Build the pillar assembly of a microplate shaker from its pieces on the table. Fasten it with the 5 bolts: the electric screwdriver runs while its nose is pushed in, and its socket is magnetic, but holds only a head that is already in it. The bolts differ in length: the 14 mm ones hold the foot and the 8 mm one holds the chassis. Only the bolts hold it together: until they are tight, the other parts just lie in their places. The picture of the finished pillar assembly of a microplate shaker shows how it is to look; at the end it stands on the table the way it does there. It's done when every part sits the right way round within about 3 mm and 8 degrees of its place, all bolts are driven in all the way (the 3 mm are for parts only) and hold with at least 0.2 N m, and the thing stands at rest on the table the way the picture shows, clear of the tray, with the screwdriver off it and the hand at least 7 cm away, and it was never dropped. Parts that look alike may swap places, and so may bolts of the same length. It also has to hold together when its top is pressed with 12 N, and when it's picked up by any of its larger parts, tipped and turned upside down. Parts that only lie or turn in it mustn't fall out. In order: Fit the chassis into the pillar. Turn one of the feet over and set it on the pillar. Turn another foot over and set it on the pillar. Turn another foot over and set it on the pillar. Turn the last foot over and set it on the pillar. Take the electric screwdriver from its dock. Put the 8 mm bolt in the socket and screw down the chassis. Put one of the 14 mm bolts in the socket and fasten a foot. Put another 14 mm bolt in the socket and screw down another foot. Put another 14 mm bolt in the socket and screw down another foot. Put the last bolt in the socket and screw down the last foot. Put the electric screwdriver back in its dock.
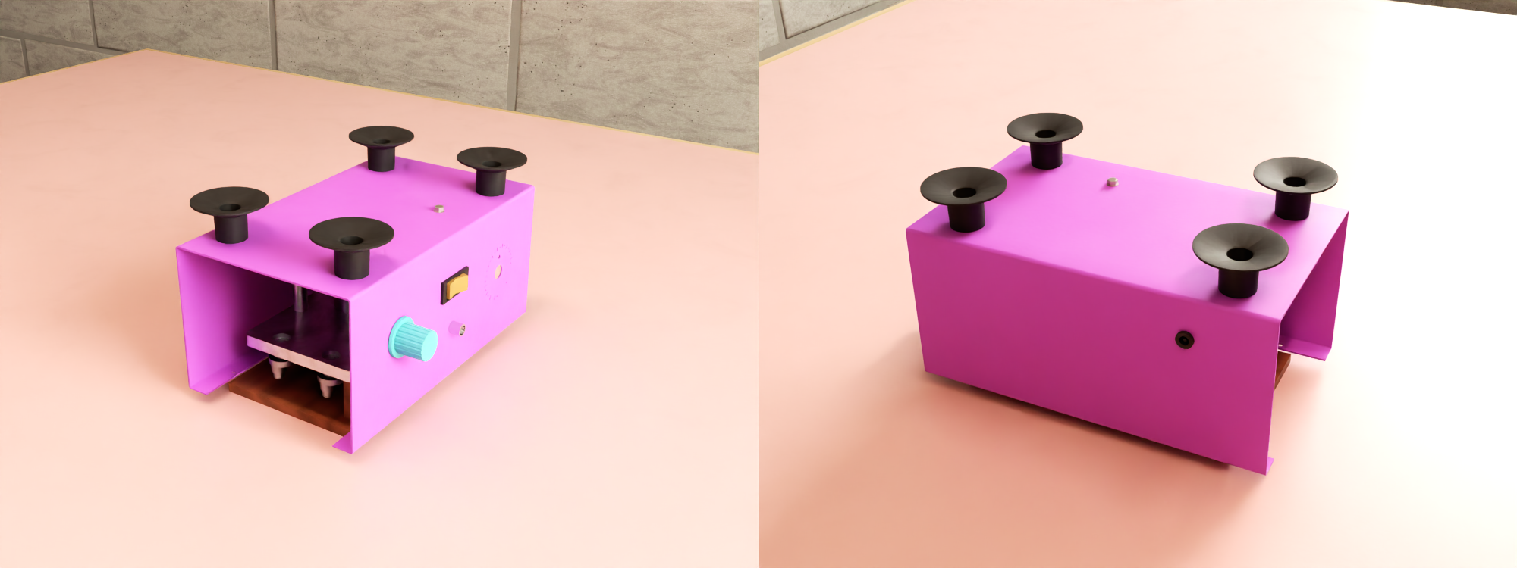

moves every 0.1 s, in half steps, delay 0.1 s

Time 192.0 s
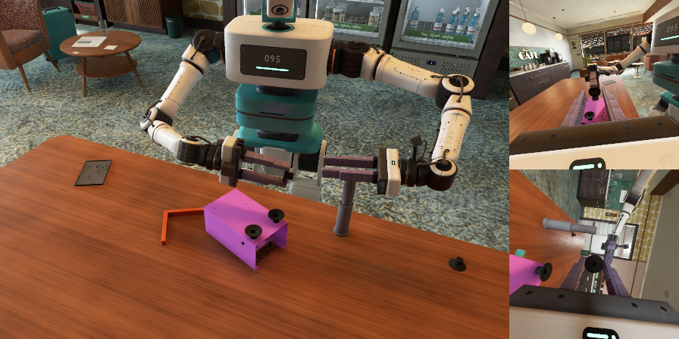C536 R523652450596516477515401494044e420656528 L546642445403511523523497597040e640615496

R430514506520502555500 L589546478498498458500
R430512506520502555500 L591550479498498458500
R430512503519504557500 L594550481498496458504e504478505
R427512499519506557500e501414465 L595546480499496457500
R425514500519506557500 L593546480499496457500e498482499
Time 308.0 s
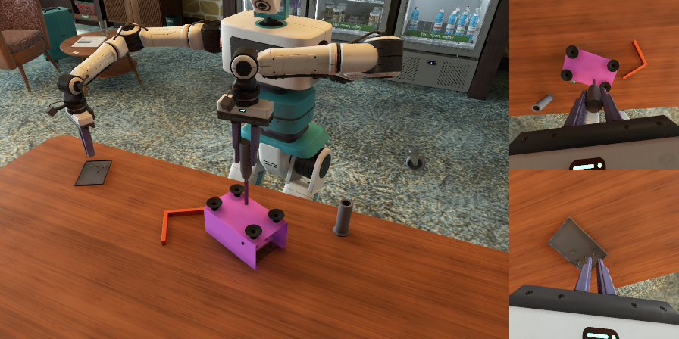C536 R354698543500600500435500576014e391613606 L496648459500600500405500532032e572576457

hold
L500508500
hold
hold
hold
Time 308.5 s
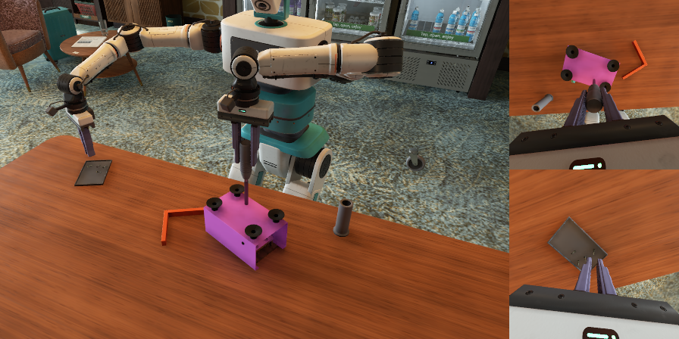C536 R354698543500600500435500576014e391613606 L496648459500600500405500532032e572576457

L500508500
hold
hold
hold
hold
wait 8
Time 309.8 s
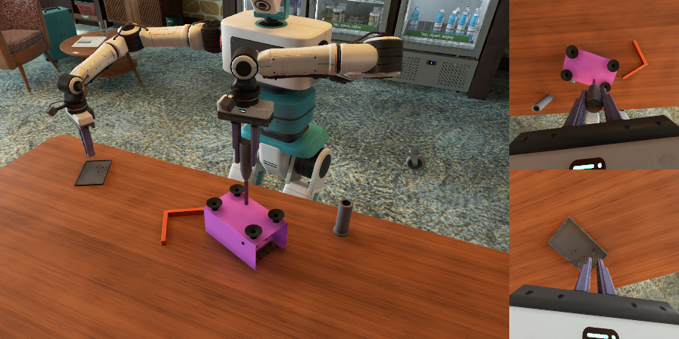C536 R354698543500600500435500576014e391613606 L496648459500600499405500532032e572576457

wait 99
R498504499 L502506501
R497514498 L502504501
R496524495 L500500500
R497536493 L500498500
R499540494 L500494500
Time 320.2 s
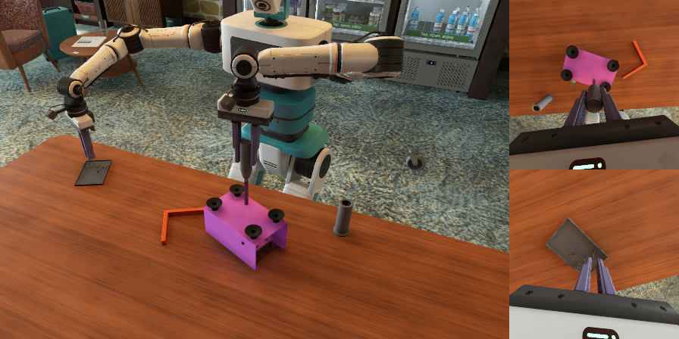C536 R353701542500600500435500576014e390613605 L496648459500600499405500532032e572576457

R498534496 L500490500
R498524499 L500482500
R499514502 L500470500
R500510500 L500468500
R500508500 L500474500
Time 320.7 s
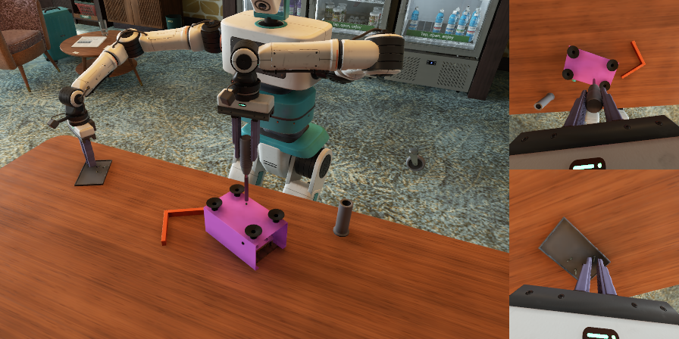C536 R353708542500600500435500576014e390616602 L497643459500600500405500532032e572575458

R500506500 L500482500
R502506501500502500500 L500490500
hold
hold
R502504501500500500487
hold
